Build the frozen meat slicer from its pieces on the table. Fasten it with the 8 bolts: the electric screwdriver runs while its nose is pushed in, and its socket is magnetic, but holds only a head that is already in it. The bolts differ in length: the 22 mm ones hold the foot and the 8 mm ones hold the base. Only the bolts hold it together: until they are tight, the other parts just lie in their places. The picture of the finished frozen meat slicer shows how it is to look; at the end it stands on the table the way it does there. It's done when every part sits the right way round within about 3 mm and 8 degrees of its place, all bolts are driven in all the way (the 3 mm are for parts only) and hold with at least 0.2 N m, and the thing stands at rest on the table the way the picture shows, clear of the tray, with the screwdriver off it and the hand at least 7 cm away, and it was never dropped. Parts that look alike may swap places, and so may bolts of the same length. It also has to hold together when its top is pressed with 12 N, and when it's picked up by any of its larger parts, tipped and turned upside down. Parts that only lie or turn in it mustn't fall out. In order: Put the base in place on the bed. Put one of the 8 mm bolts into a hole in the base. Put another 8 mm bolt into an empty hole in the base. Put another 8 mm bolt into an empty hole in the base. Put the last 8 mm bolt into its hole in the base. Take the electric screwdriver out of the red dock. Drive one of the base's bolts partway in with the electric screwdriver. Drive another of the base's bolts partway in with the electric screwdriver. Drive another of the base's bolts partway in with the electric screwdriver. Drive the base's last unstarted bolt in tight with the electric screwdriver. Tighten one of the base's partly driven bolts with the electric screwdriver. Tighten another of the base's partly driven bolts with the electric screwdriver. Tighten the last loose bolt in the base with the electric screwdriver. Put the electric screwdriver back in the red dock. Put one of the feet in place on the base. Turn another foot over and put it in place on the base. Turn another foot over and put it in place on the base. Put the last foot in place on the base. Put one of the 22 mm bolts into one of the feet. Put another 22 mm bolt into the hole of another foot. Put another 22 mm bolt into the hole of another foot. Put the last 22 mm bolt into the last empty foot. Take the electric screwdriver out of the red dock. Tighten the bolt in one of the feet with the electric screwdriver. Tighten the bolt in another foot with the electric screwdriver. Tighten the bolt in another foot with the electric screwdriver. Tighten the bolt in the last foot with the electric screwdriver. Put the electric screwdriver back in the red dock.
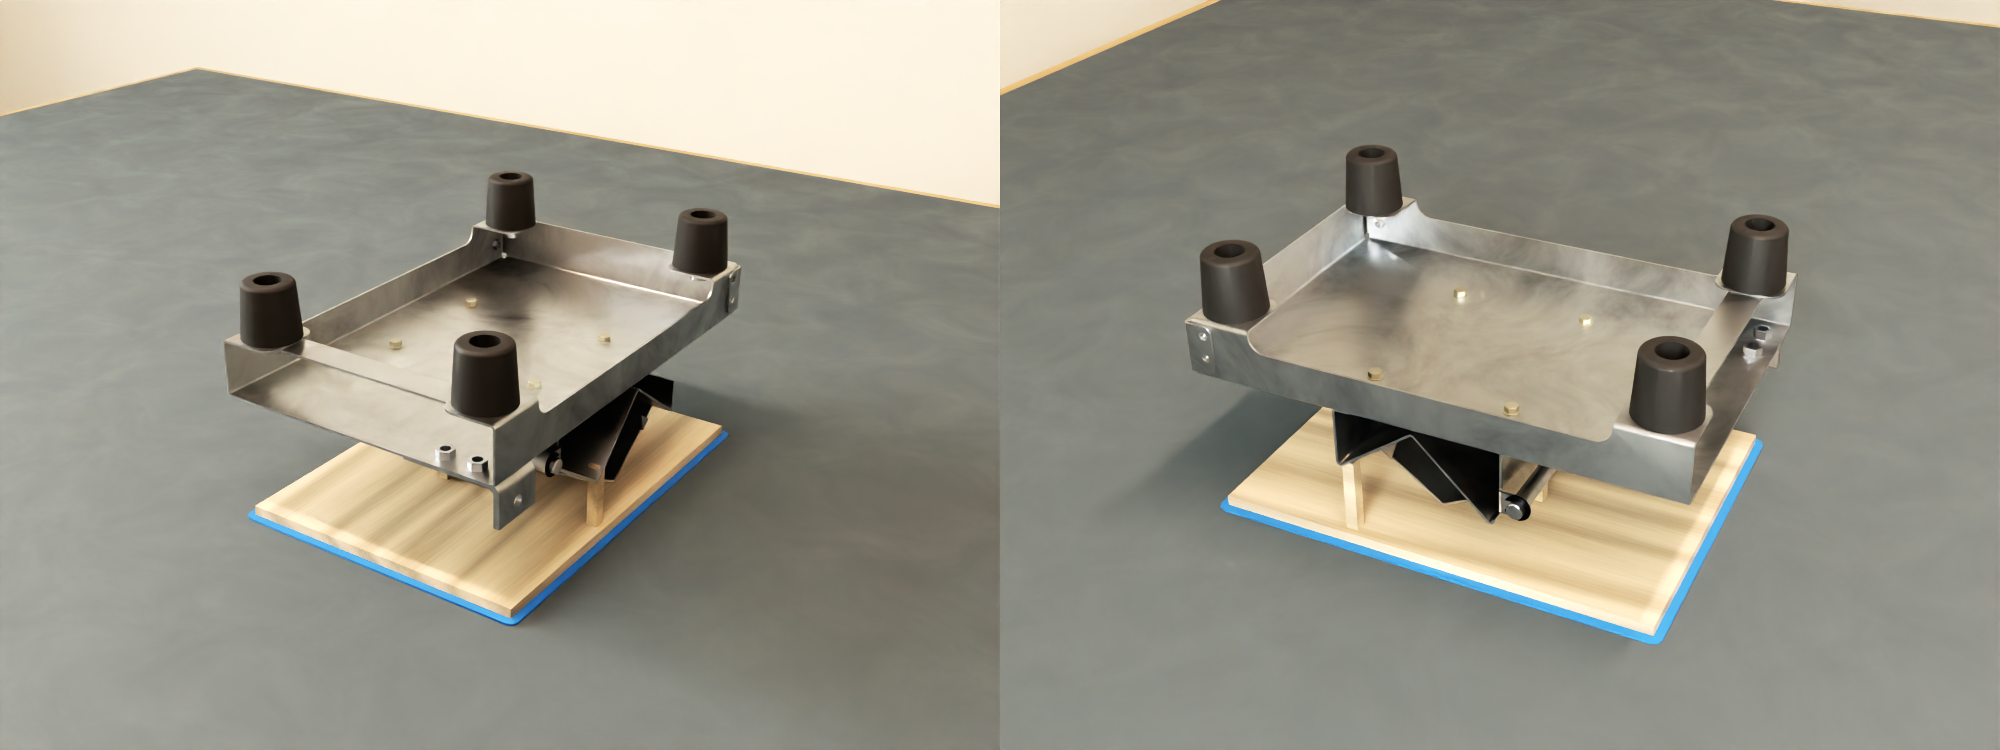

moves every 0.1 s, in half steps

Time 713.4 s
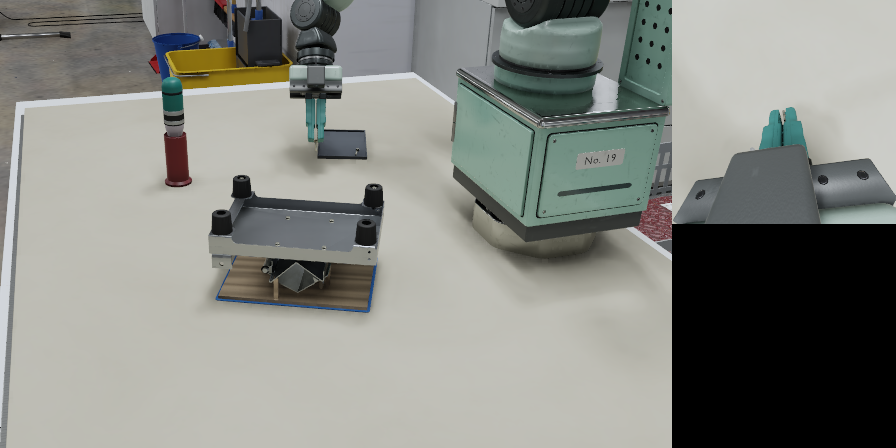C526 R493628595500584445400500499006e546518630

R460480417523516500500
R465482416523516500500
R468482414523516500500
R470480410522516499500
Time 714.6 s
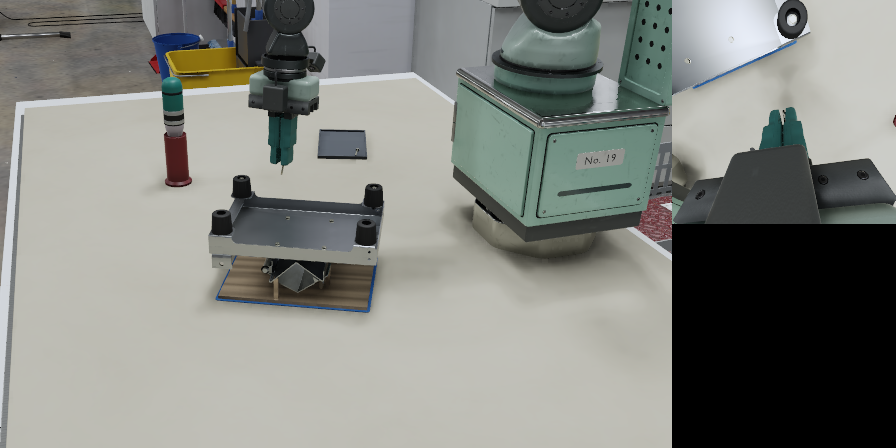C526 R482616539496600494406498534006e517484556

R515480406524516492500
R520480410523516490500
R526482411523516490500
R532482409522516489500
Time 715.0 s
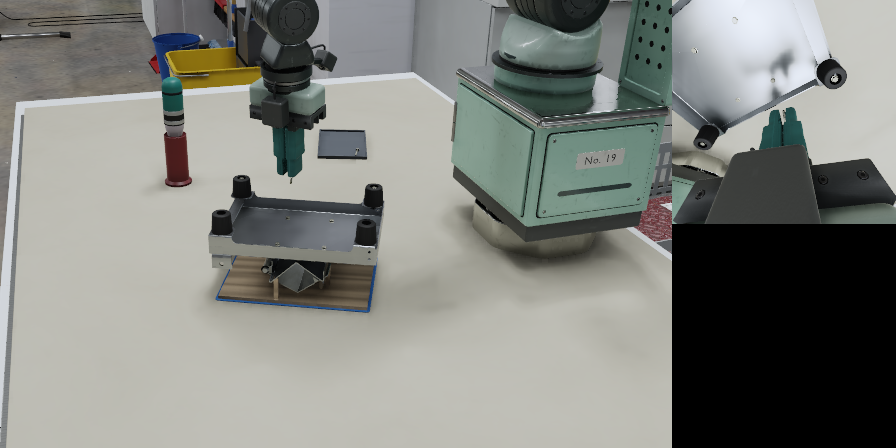C526 R486612520503599510411498545006e523482528

R536482411522516489500e536512405
R538480414522516489500
R541480414520516487500
R542480413521518484500
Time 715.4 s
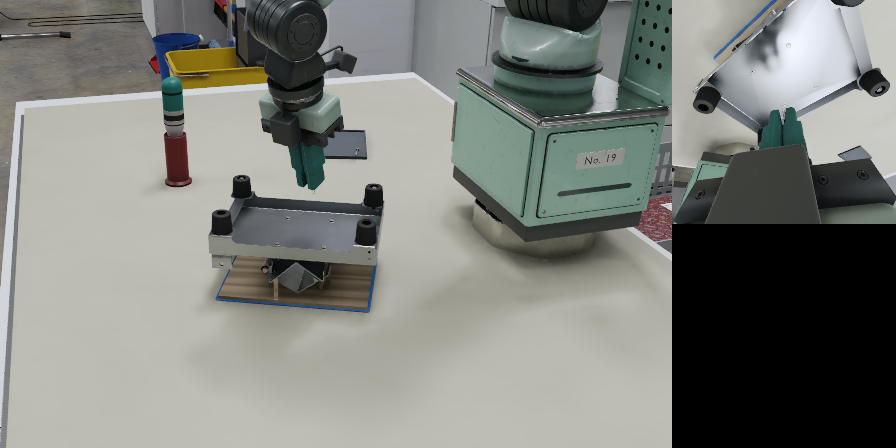C526 R495607502514596524416498555006e530485510

R543482418521518484500
R544482422519516486500
R540486433516514488500
R536490441514512489500
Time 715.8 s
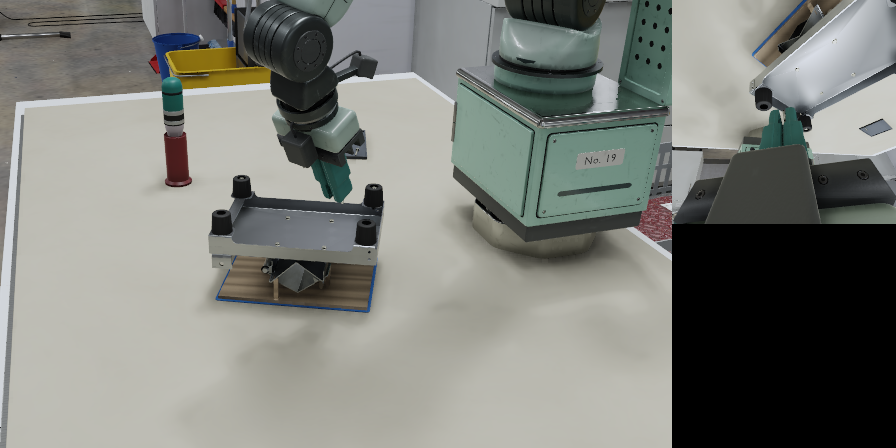C526 R504604486526590535423498564006e533491499

R532498456513510490500
R523508478507506492500
R515516494502504496500
hold
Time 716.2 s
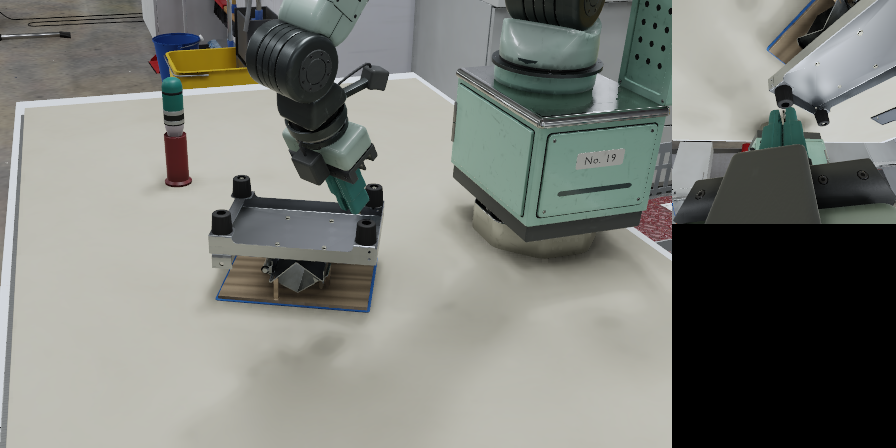C526 R508606481532587538426498567006e533495494

hold
hold
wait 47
R502504503
R508510511
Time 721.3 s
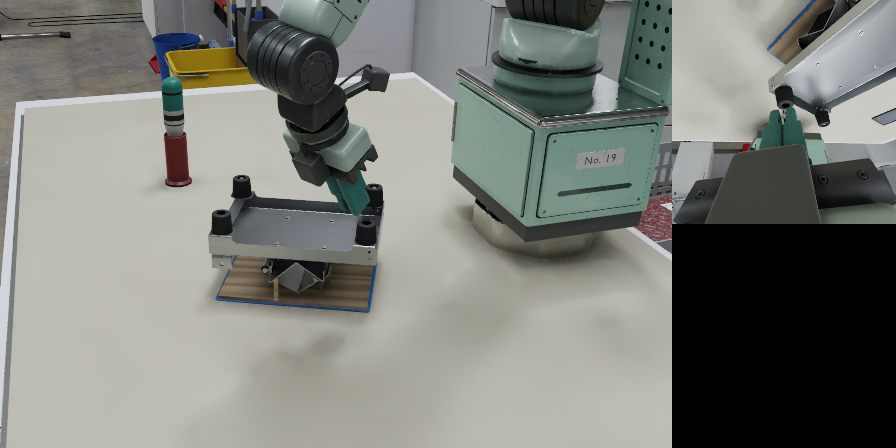C526 R508606482532587537426498567006e533495495

R512516516
R511520514
R507522510
R504520505
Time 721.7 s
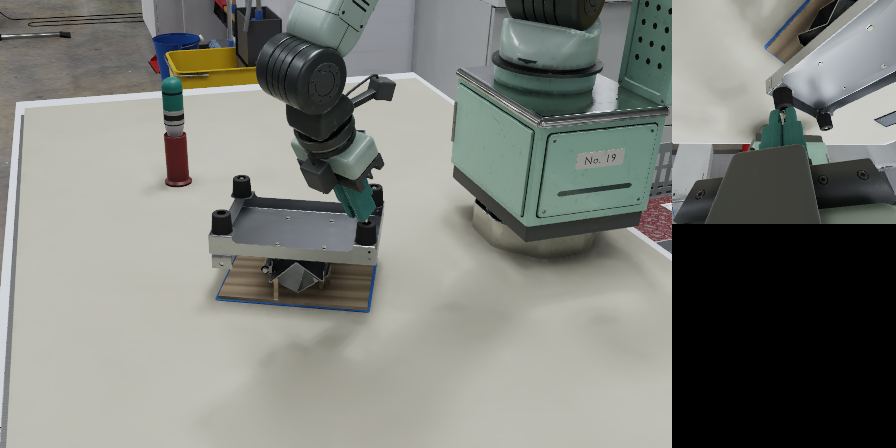C526 R510610485532587537426498567006e533496494

R501514502
hold
hold
R500500500
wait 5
R500502500
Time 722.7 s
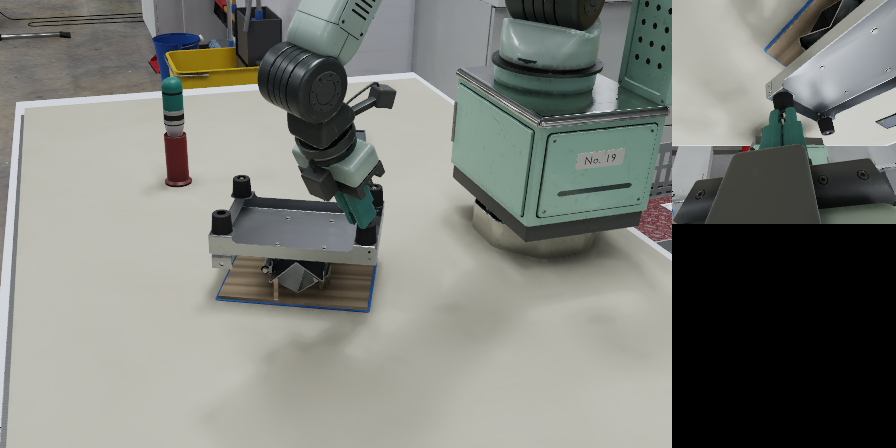C526 R510612485532587537426498567006e532497494

hold
R500502500
R500502500
R500504500
hold
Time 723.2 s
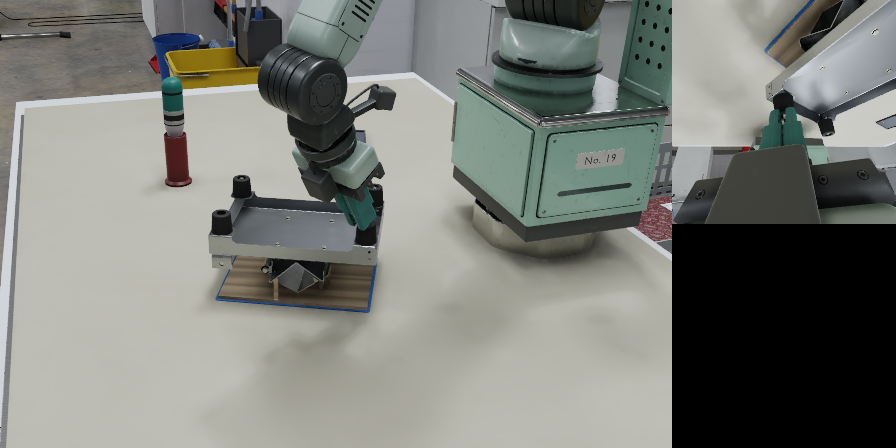C526 R510612485532587537426498567006e532497494

R500502500
R500502500
hold
R500502500
R500504500
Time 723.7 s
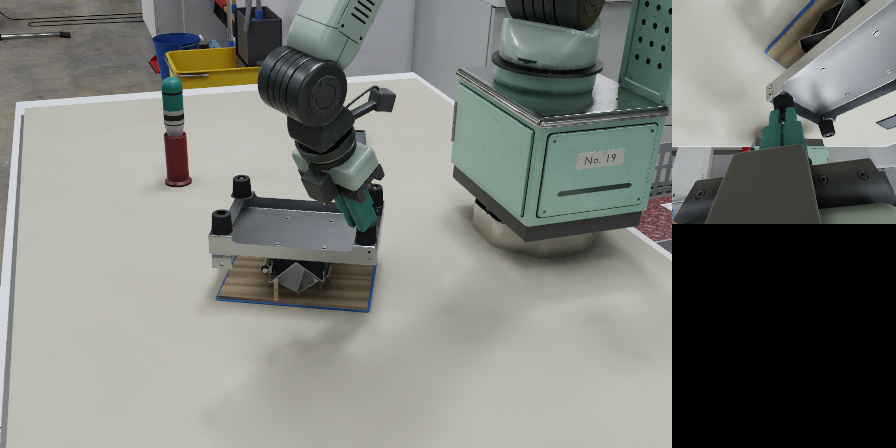C526 R510613485532587537426498567006e532498493

hold
hold
hold
hold
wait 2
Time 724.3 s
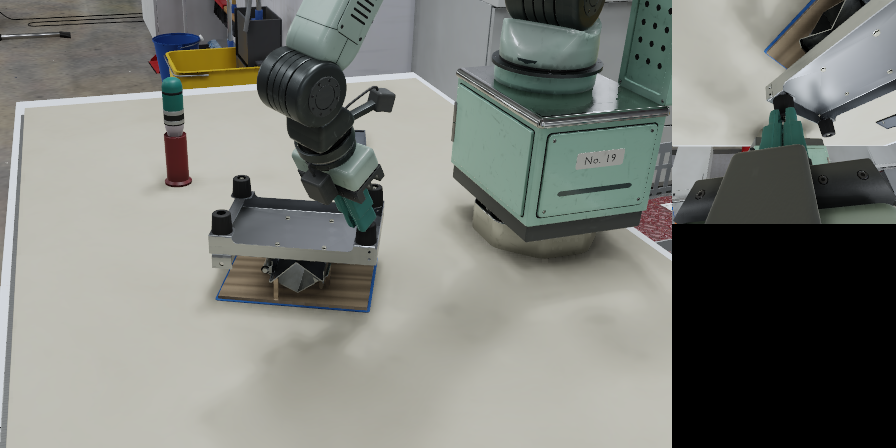C526 R510613485532587538426498567006e532498493

hold
Re487500512
R500502500
R500500500
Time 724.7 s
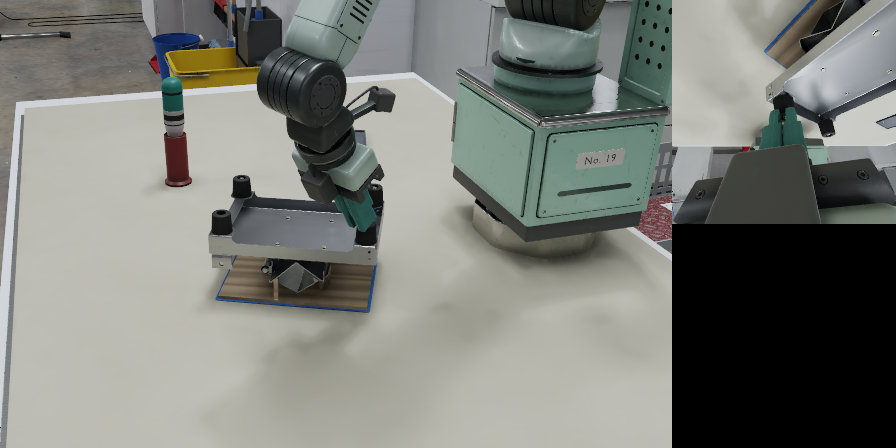C526 R510613485532587538426498567006e530498495

R500498500
R500496500
R500496500
hold
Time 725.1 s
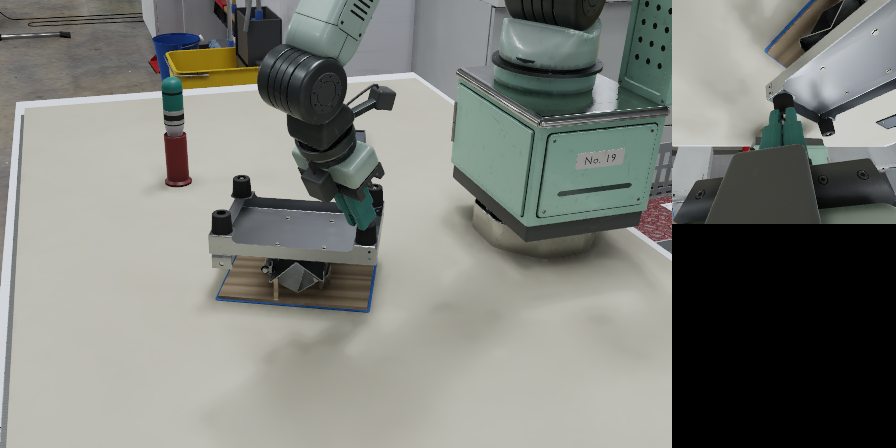C526 R510612485532587537426498567006e530497495

hold
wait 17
R501500502503500500500
hold
hold
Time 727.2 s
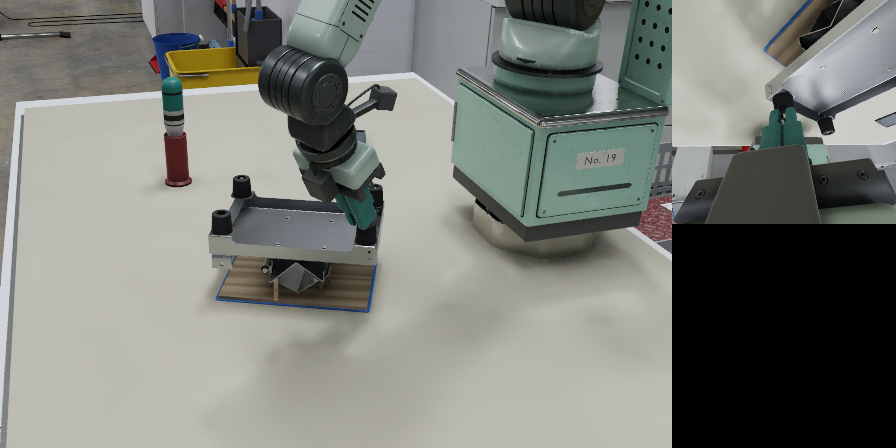C526 R510612485532587538426497567006e530497495

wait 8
R499498498
hold
R500498497
hold
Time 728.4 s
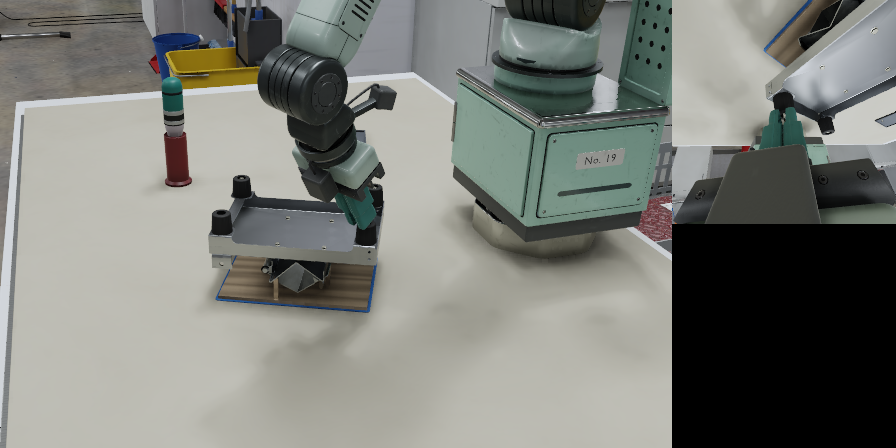C526 R510612485532587538426497567006e531497495

hold
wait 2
Re490500507
hold
hold
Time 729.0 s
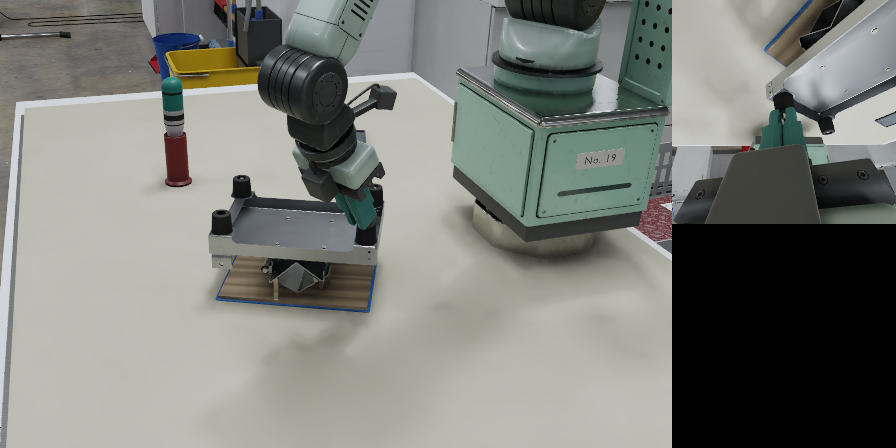C526 R510612485532587538426497567006e529497496

R500500500
hold
R500502500
hold
R500502500
R500502500
R500504500
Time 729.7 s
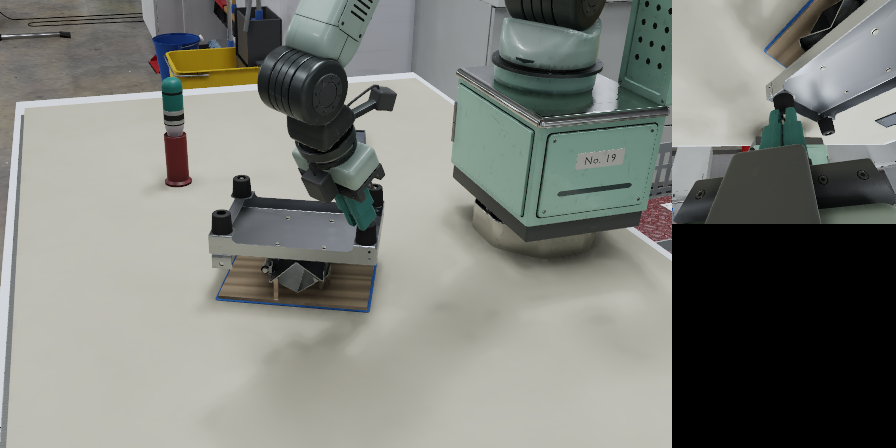C526 R510612485532587538426497567006e529497496

hold
R500502500
R500502500
R500504500
hold
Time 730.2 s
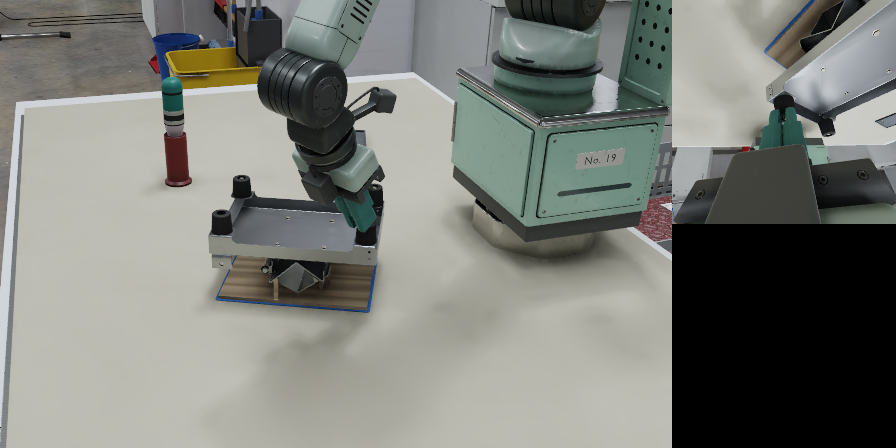C526 R510613485532587538426497567006e529498495

hold
hold
hold
hold
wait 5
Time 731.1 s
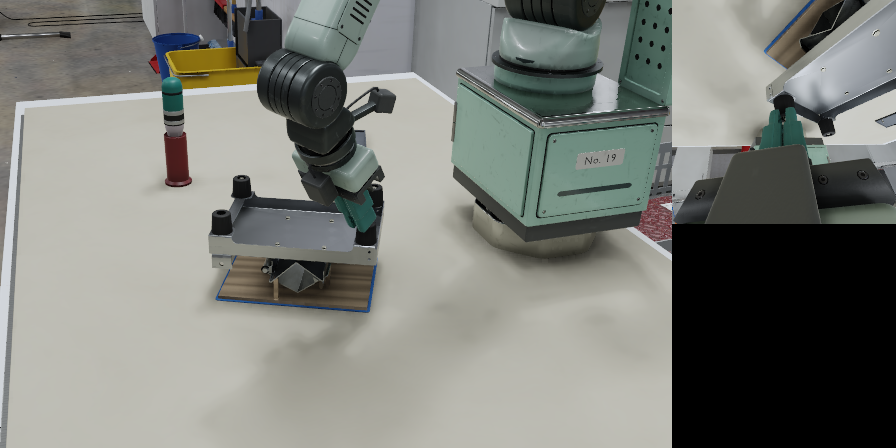C526 R510613484532587539426497567006e529498495

R500500500
R500498500
R500496500
R500496500
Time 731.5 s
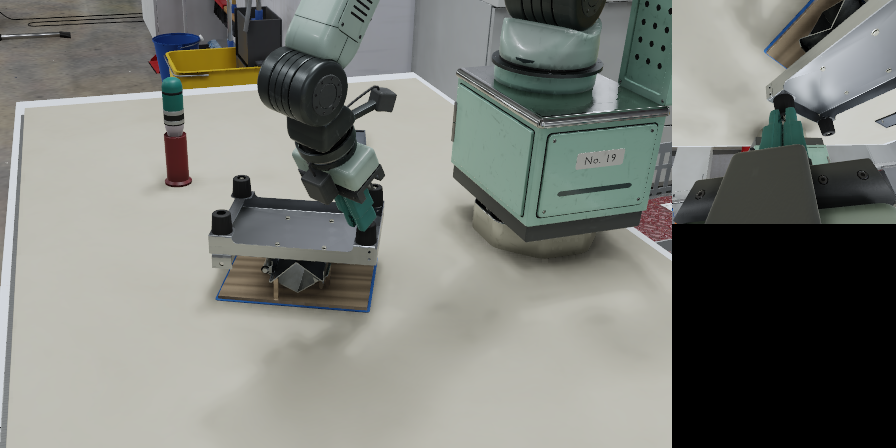C526 R510612484531587538426497567006e529497496

hold
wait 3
Re487500512
hold
hold
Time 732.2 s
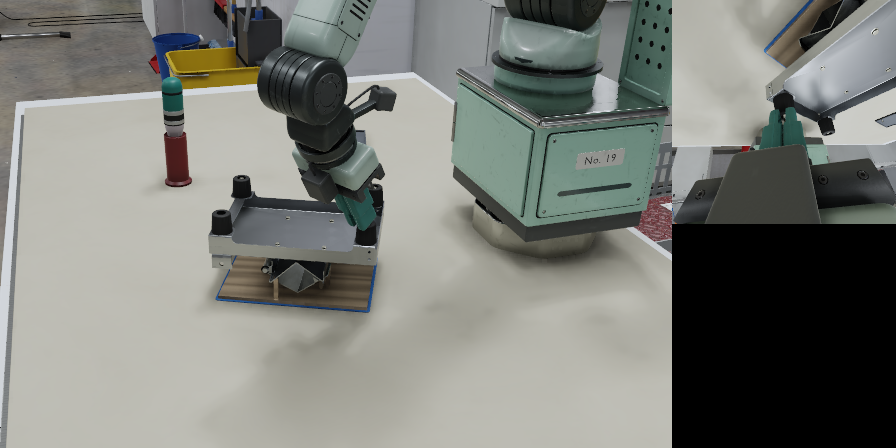C526 R510612485532587538426497567006e528497497

hold
hold
R501498502
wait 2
R502500499
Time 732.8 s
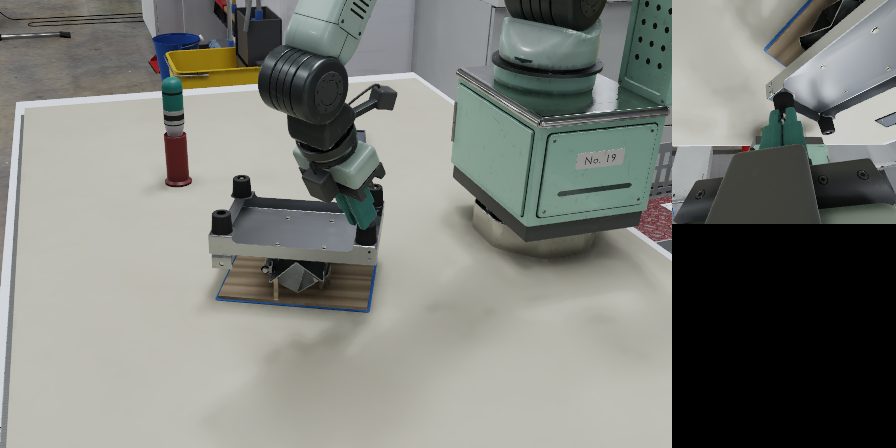C526 R511612485532587538426497567006e528497497

hold
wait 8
R500502500
hold
R500502500
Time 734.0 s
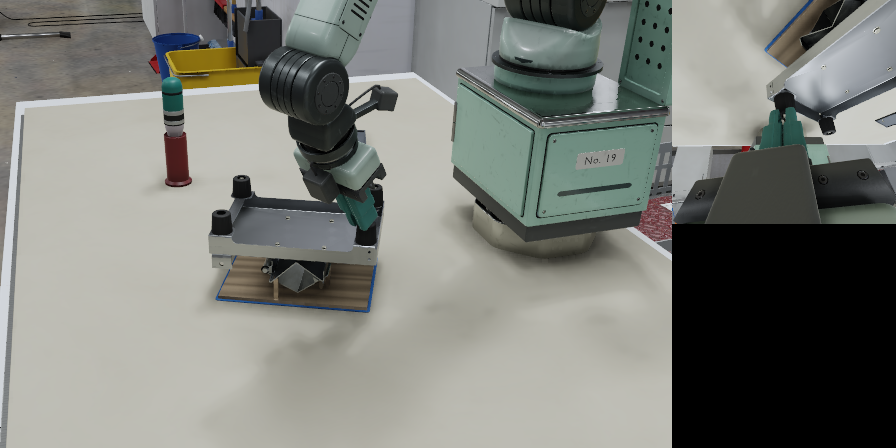C526 R511612484532587538426497567006e528497497

R500502500
R500504500
hold
R500502500
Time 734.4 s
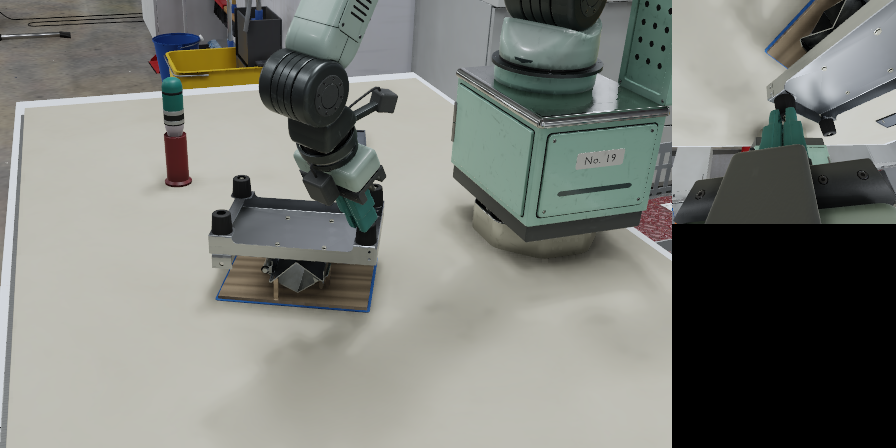C526 R511613484532587538426497567006e528497497

R500502500
hold
hold
hold
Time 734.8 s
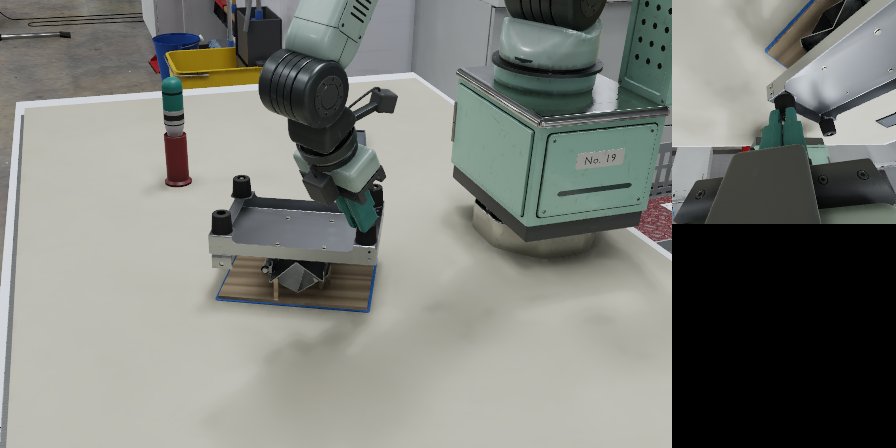C526 R511613484532587538426497567006e528498497

R500504500
hold
hold
hold
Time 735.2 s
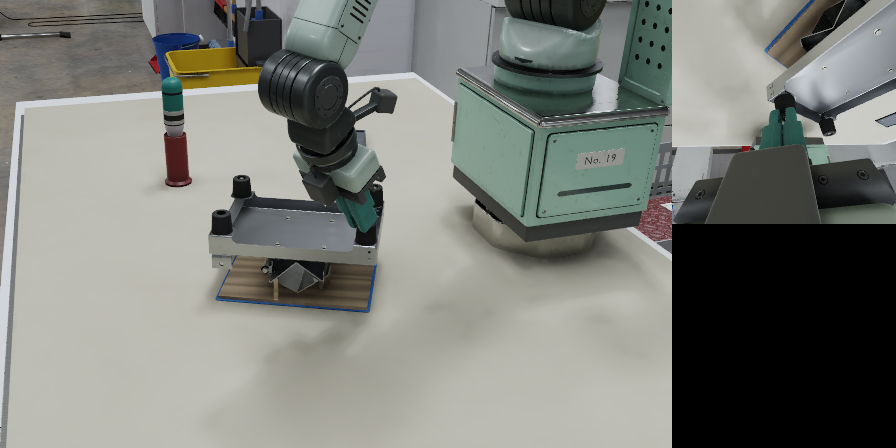C526 R511613484532587539426497567006e528498497

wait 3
R501502502
R501498502
R500496500
R500496500
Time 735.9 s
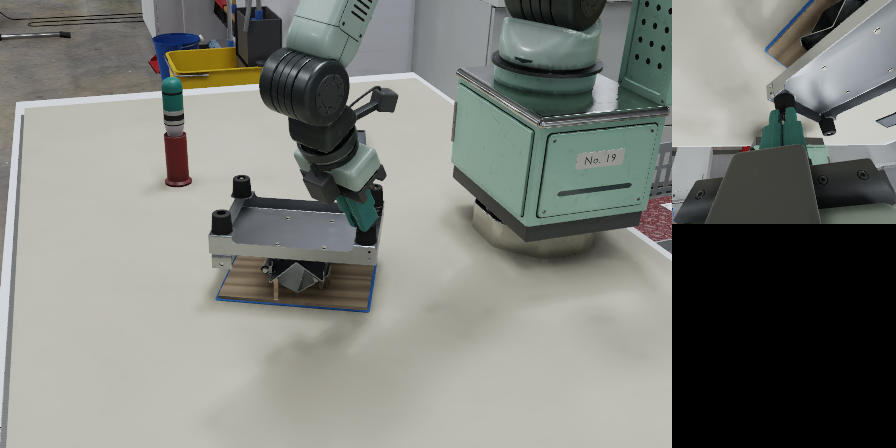C526 R511612485532587538426497567006e528497497

hold
R500498500
hold
hold
Re490502510
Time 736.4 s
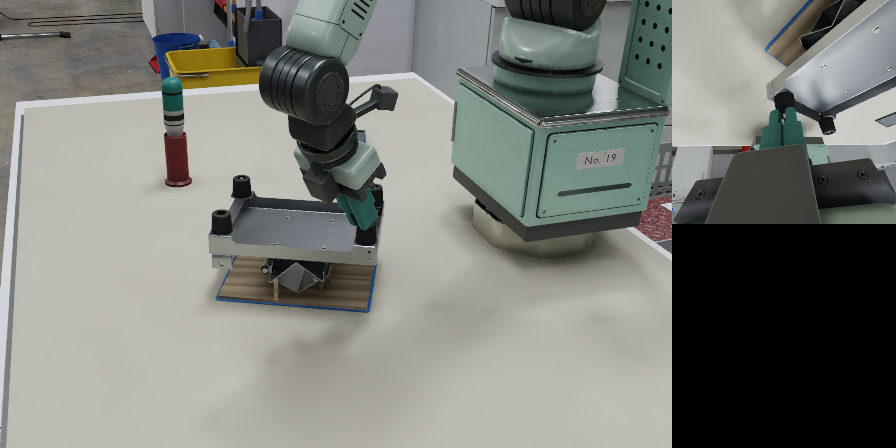C526 R511612485532587538426497567006e528497497

hold
hold
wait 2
R498500501
R497500502
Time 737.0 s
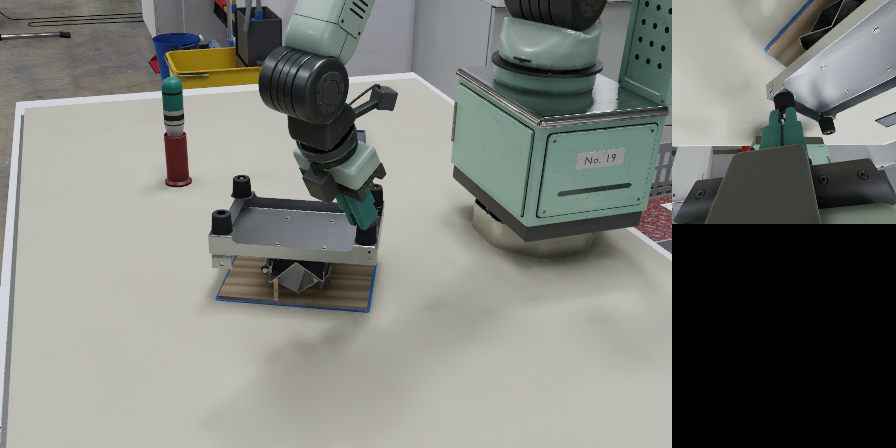C526 R511612485532587538426497567006e527497499

R497500502
R497500502
hold
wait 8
R500502500
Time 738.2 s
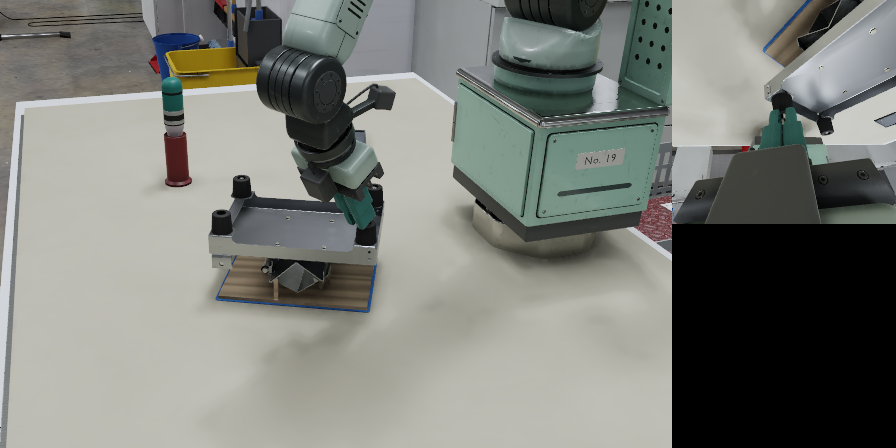C526 R510612485532587538426497567006e526497499

hold
R500504500
hold
R500502500
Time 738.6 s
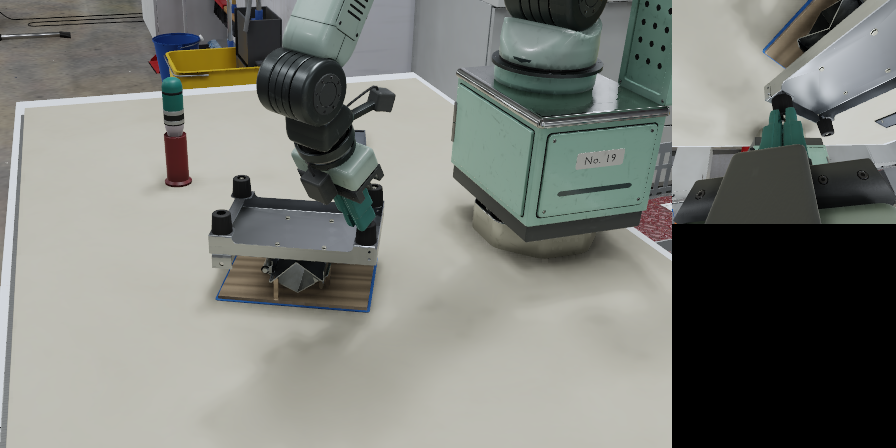C526 R510613485532587538426497567006e526497499

R500502500
hold
R500502500
R500502500
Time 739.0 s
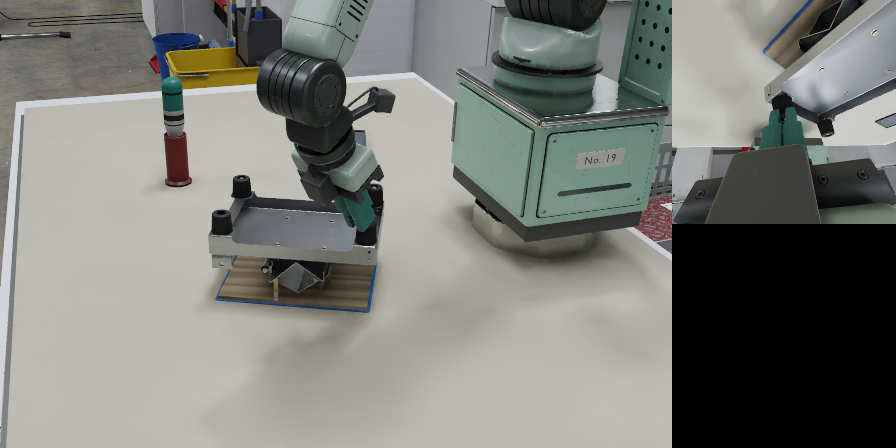C526 R510613485532587538426497567006e526498499

R500502500
R500502500
hold
hold
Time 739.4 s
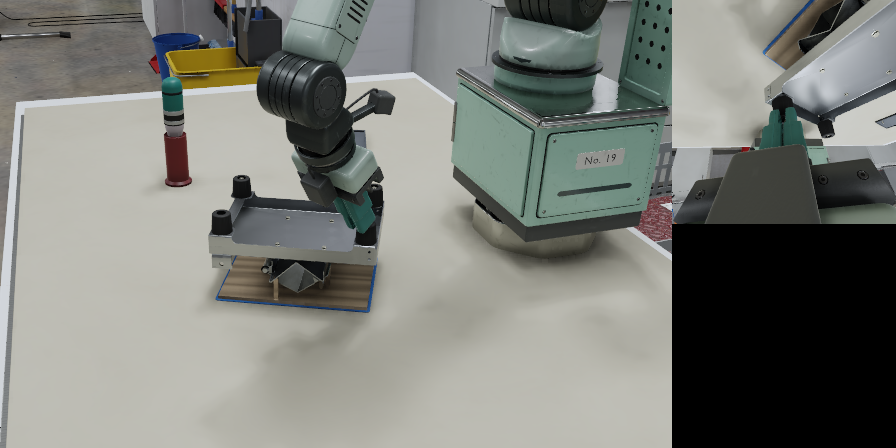C526 R510613485532587538426497567006e526498498

hold
hold
Re494502505
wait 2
R500500500500500500514
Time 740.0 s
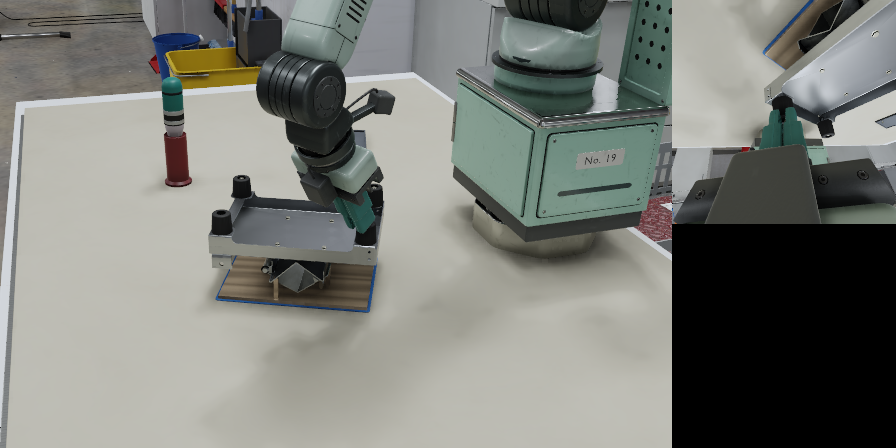C526 R510613485532587538426497567006e525498499

R500500500500500500503
R500500500500500500506
hold
hold
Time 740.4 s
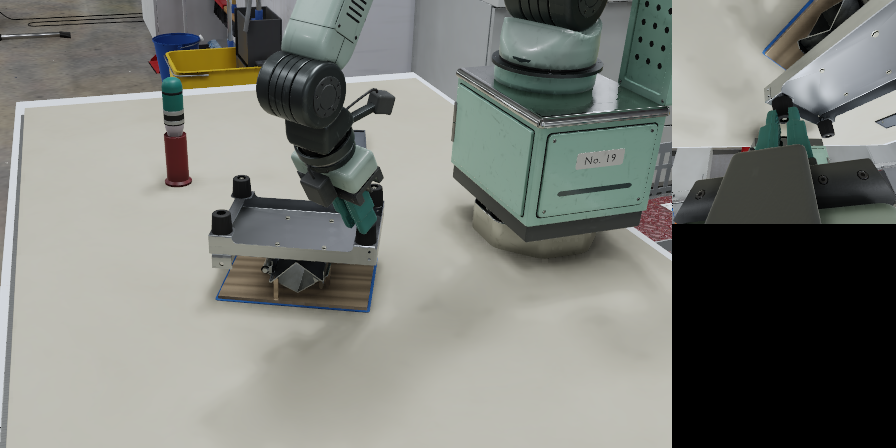C526 R510613485532587538426497567012e525498499

hold
hold
hold
hold
